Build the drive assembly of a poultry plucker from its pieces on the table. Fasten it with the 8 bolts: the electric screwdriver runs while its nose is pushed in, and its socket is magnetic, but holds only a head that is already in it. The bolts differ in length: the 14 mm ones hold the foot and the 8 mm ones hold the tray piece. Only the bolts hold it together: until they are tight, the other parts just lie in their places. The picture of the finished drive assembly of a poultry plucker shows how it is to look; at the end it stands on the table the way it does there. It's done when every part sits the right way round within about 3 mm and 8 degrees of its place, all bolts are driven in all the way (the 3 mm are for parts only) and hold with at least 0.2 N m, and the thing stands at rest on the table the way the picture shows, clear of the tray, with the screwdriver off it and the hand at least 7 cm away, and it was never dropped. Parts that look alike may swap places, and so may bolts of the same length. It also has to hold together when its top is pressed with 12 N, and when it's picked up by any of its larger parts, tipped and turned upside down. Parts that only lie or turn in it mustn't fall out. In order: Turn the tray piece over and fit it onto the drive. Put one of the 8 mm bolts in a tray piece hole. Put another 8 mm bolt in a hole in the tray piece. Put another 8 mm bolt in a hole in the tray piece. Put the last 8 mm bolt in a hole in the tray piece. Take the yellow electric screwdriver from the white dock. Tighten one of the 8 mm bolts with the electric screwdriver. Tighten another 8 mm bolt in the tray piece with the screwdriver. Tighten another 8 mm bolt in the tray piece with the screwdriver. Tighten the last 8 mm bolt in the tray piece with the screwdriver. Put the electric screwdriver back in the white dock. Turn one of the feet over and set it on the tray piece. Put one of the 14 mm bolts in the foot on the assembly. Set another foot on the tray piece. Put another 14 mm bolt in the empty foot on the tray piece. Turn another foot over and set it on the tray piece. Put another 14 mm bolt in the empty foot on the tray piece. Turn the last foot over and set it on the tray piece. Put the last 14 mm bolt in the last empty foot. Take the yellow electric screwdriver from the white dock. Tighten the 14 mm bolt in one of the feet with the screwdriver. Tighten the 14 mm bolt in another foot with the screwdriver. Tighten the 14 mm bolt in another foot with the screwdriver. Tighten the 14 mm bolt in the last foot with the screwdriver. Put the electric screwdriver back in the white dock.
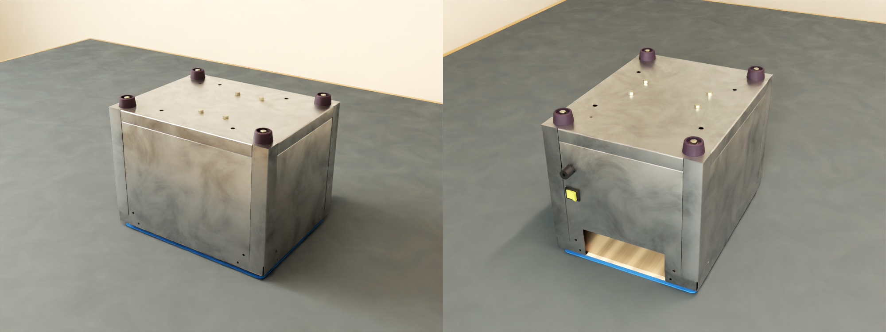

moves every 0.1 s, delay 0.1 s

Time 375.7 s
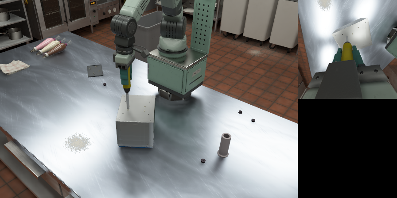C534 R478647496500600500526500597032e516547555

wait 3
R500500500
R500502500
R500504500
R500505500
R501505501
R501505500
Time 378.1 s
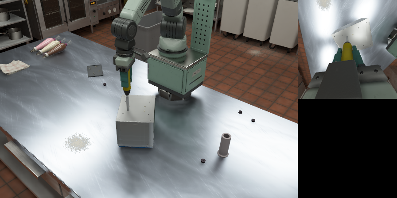C534 R478650496500600500526500597032e516547554

hold
hold
R500504500
hold
hold
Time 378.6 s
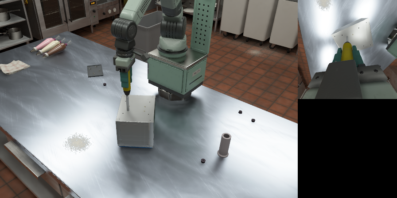C534 R478650496500600500526500597032e516547554

R501504501
hold
hold
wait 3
R500504500
hold
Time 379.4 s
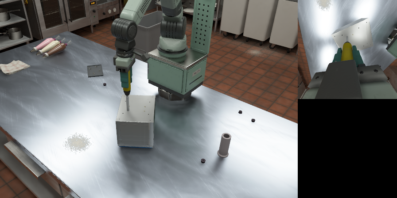C534 R478650496500600500526500597032e516547554

hold
R501504501
hold
hold
hold
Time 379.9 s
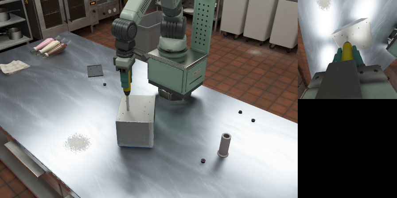C534 R478650496500600500526500597032e516547554

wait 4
R500501500
R500497500
R500492500
R500487500
R505478497500499500500
R512473493500498500500
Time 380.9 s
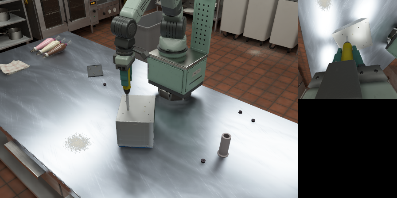C534 R478647496500600500526500597032e516547555

R525478486500495500500
R538490478500492500500
R544501473500491500500
R544505473500491500500
R546505472500491500500
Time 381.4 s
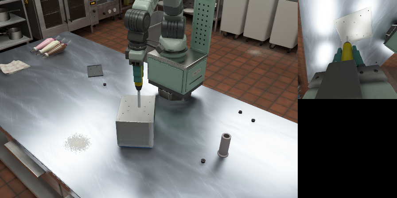C534 R495640486500600500514500599032e523546554

R547505473500491500500
R546506476500491500500
R549508479499491500500
R549508484499491500500
R549506487500491499500
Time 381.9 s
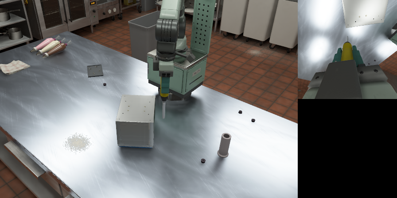C534 R519644475500600500499500600032e529550547

R550506490500491499500
R553507491500491500500
R554507493500492500500
R552507495500492500500
R551508498500492500500
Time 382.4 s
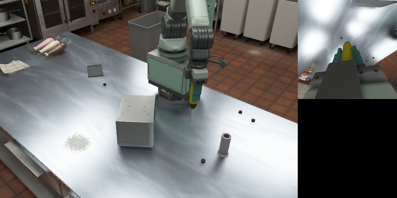C534 R549648469500600500481500598032e542555542

R551509500500492500500
R552510500500491500500
R550508498499491499500
R542512499500493499500
R525518500500496500500
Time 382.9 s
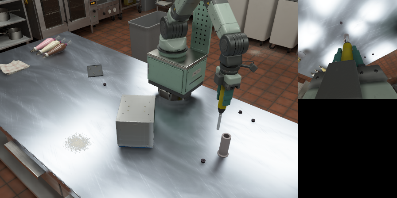C534 R574653469500600500467500594032e551559539

R512523501
R504524501
R501525500
R501529499
R502533499
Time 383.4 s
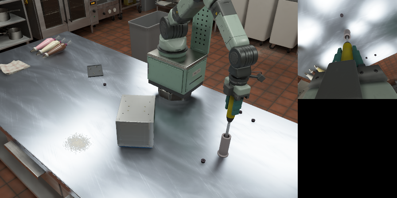C534 R581667469500600500464500593032e556566533

R500535500
R499533500
R499526499
R500518500
R500511500
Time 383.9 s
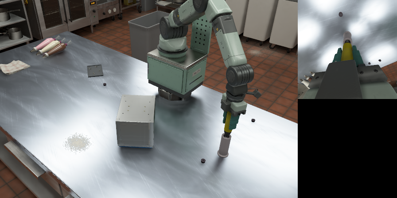C534 R581683469500600500464500593032e558573528

R500505500
hold
R500500499
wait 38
R500501499499500500526
hold
